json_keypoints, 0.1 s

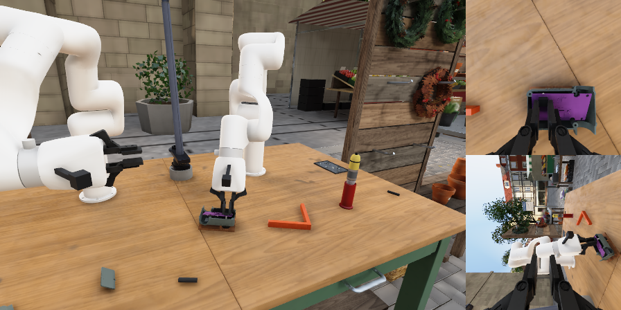R 504 -217 292, 0 100 0, 0 0 -100, 18. L 413 49 66, 33 -19 -92, -48 -87 1, 12. Camera 1054 -230 480, -86 39 -33, 41 91 3
{"right": {"points": [504.2, -337.0, 291.6, 503.9, -217.0, 310.6, 503.9, -217.0, 272.6]}, "left": {"points": [373.7, 72.4, 176.9, 405.8, 35.1, 66.3, 421.2, 62.9, 66.0]}}

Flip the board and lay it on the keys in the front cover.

{"left": {"points": [371.6, 73.5, 172.9, 404.9, 38.2, 62.3, 418.1, 61.9, 62.0]}}
